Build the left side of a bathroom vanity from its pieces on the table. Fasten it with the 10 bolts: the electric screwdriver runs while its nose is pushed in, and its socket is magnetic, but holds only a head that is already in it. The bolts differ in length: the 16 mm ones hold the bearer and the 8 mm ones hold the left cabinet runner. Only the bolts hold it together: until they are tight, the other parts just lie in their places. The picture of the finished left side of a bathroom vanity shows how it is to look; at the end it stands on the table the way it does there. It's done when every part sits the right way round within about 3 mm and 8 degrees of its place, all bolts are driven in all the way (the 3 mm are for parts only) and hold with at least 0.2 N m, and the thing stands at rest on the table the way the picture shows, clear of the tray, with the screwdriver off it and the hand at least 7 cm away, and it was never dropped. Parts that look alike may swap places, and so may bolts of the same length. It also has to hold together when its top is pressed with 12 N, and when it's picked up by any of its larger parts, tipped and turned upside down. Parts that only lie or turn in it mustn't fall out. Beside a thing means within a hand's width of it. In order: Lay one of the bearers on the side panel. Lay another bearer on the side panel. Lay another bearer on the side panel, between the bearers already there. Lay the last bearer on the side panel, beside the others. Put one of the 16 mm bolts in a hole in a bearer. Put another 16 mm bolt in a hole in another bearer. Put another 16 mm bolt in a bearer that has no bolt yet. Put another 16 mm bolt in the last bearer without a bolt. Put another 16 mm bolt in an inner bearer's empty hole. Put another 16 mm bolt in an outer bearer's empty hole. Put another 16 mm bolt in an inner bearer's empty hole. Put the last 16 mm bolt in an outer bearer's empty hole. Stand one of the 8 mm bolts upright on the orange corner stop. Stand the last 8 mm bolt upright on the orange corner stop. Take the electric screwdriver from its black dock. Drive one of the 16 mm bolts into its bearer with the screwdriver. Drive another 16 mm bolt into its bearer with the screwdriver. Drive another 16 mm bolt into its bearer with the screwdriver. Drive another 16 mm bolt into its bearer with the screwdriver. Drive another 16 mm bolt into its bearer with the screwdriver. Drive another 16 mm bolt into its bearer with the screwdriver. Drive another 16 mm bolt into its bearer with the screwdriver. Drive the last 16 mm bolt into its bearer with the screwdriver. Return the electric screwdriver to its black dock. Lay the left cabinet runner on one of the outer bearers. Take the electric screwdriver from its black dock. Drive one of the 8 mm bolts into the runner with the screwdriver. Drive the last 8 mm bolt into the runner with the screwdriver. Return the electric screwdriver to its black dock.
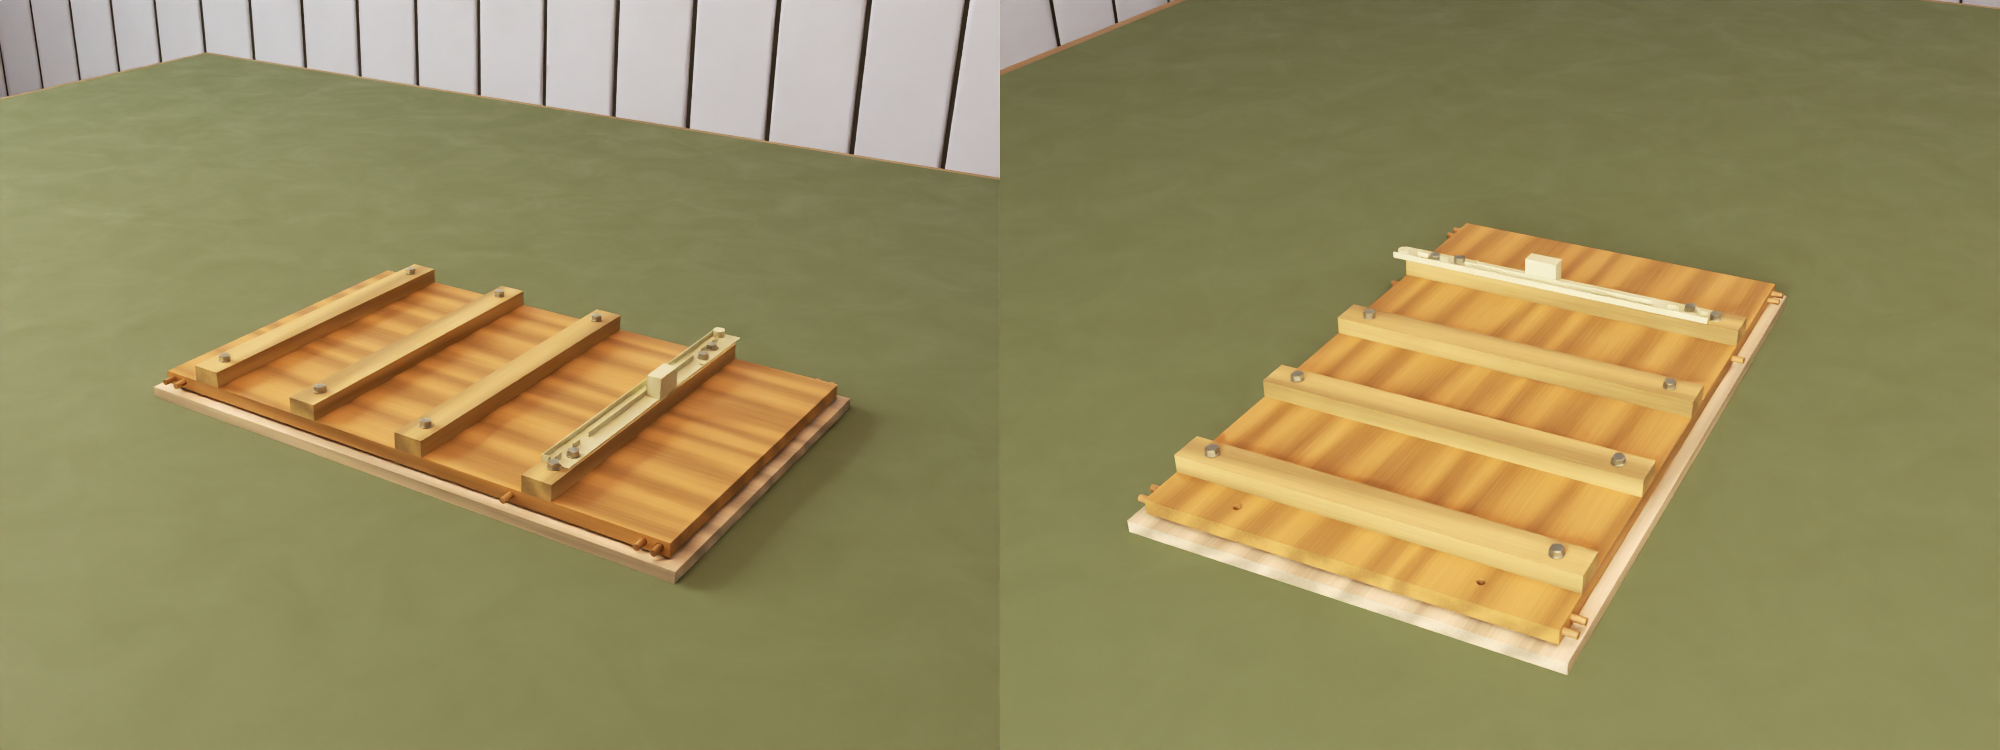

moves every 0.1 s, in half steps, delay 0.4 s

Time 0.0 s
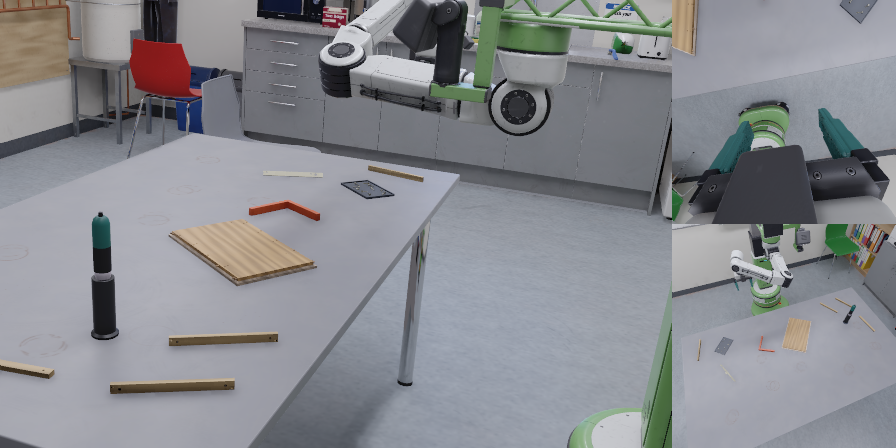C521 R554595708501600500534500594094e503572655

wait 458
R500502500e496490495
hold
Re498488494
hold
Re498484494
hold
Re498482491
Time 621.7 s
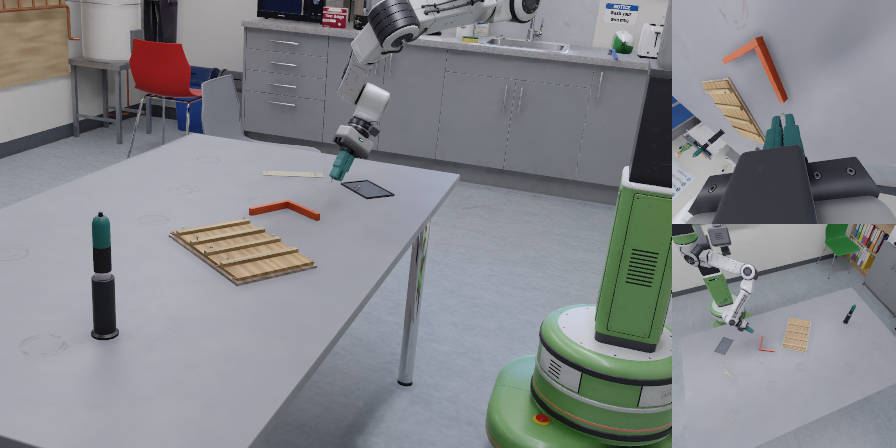C521 R502656736461583459569555546006e534550700

R448504434535470512500
R449506433533468511500
R451506437533470508500
R450504440535470507500e533516480
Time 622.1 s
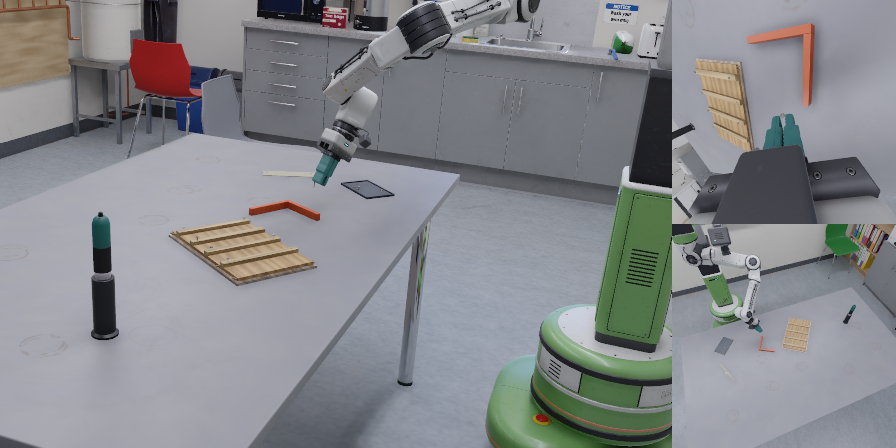C521 R491656722460587472551546572006e549552684

R450504440535470507500
R448504440534468505500
R446504438535468504500
R447512442532470504500
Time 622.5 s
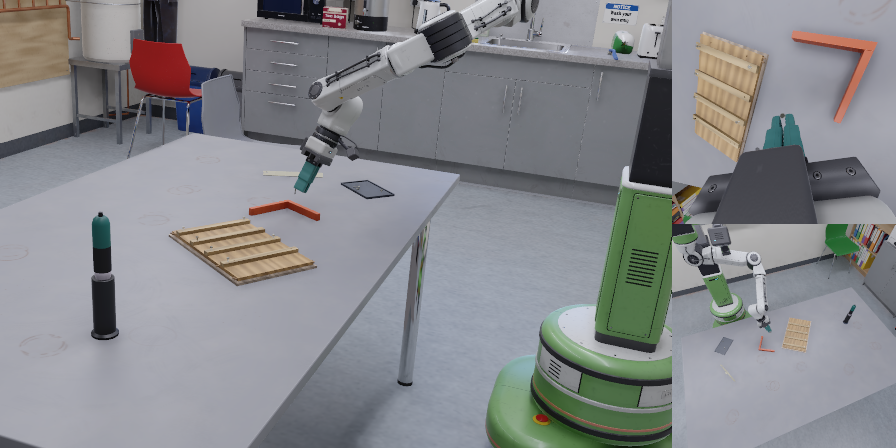C521 R480657708460590485529528591006e558556678

R450524445530474503500
R460536458525480502500
R475548471517486501500e487554537
R488548486508492501500
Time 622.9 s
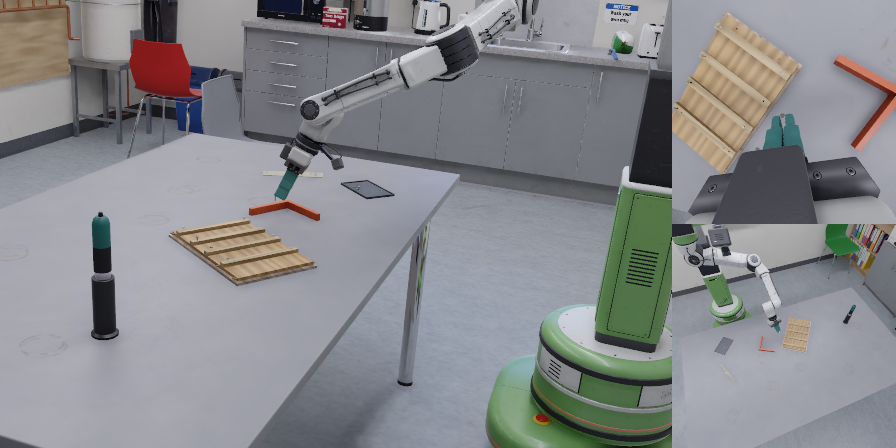C521 R468658695459591498506505600006e562564678

R497538497503496500500
R501526502
R500514503
R501508504
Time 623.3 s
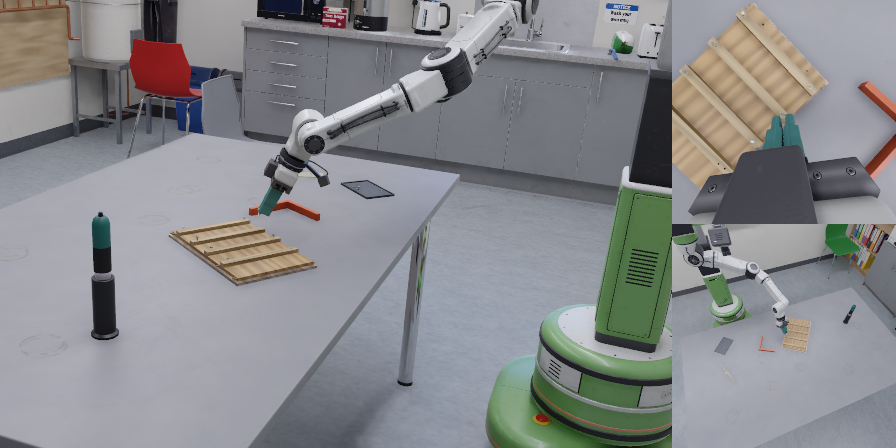C521 R462667688458591506494491599006e560576685

hold
R500500500
hold
hold
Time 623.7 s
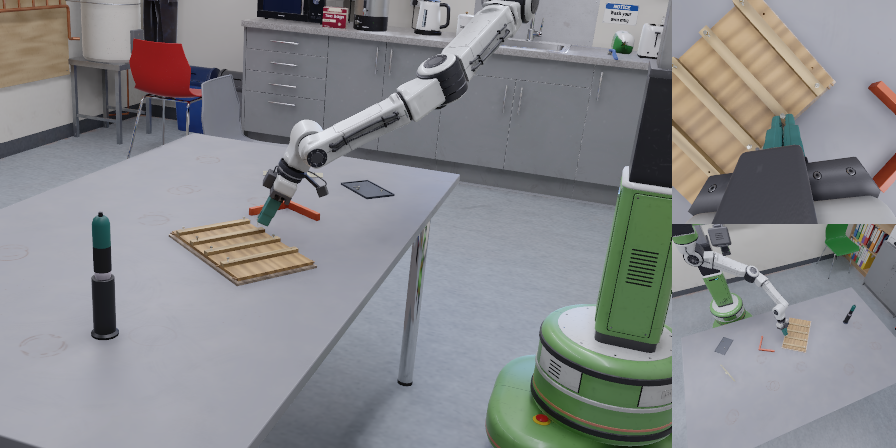C521 R462671688458590506494491599006e560579687

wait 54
R503500500
hold
R503504500
hold
R500504500
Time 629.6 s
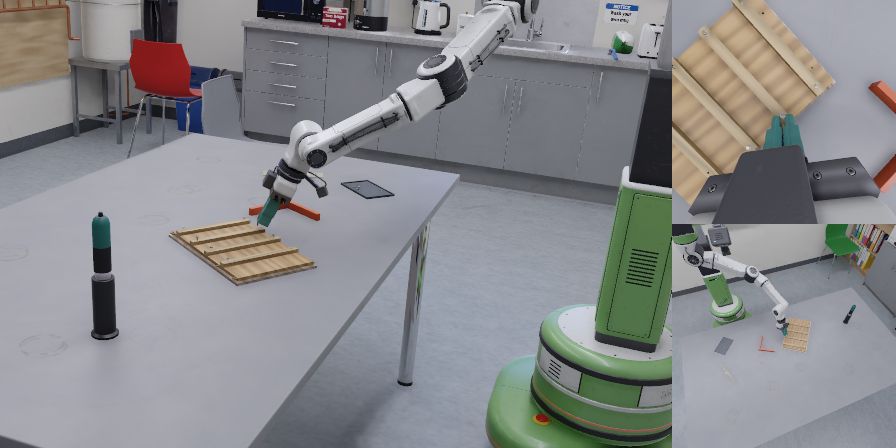C521 R462671688458590506494491599006e560579687

hold
R501502502
hold
R502500499
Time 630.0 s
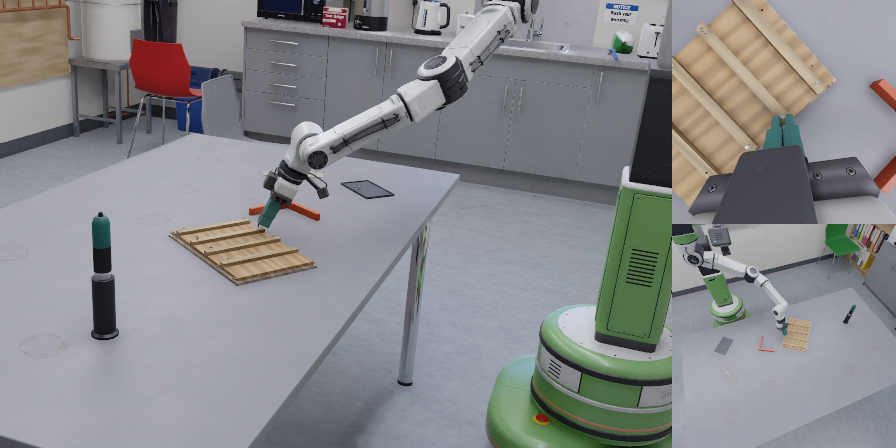C521 R462672688458590506494491599006e560580688

hold
R499500498
hold
hold
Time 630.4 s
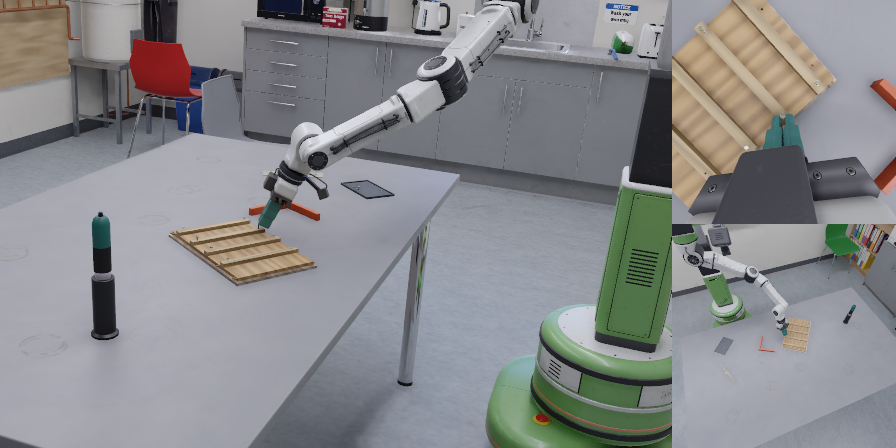C521 R462672688458590506494491599006e560580688

R501500502
R500502500
R502504499
R500500500
R500498500
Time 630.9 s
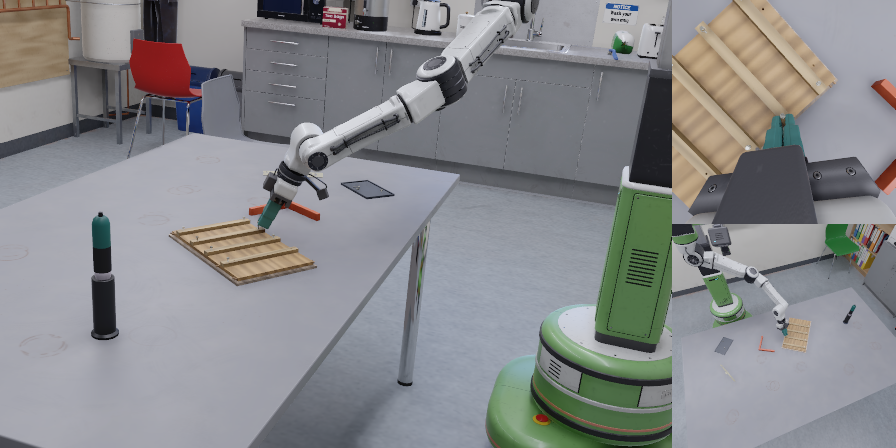C521 R462673688458590506494491599006e560580688

hold
hold
hold
hold
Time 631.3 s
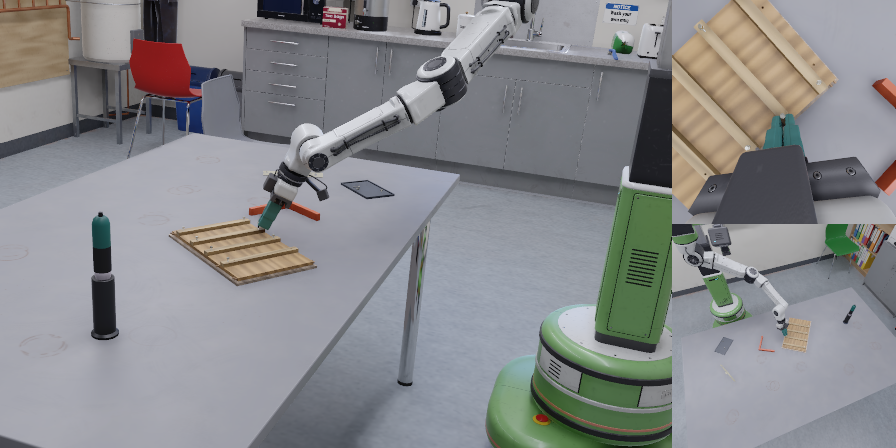C521 R462673688458590506494491599006e560580688

hold
hold
hold
hold
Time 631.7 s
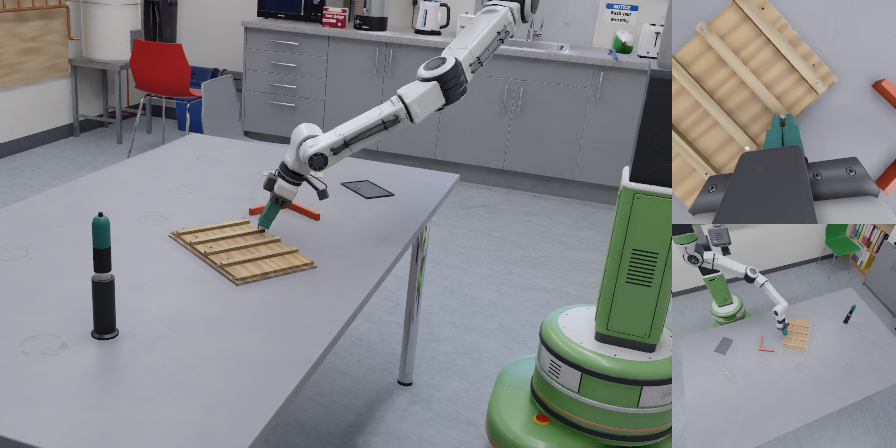C521 R462673688458590506494491599006e560580688

hold
hold
hold
hold
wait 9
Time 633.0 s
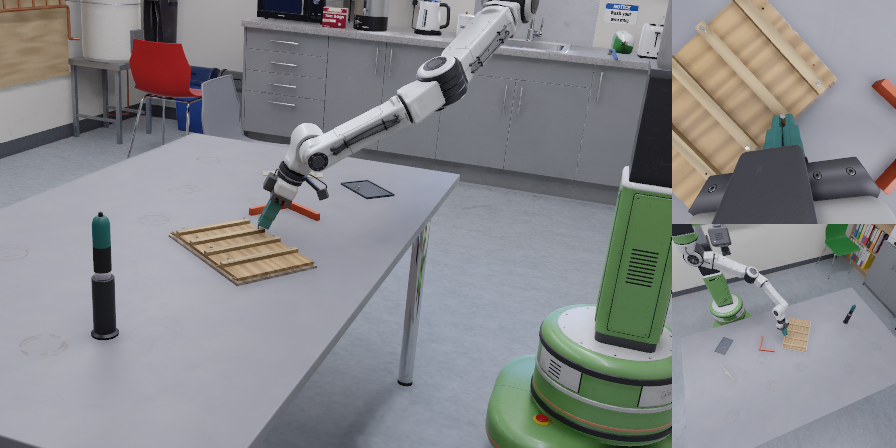C521 R462673688458590506494491599006e560580688

hold
hold
hold
hold
hold
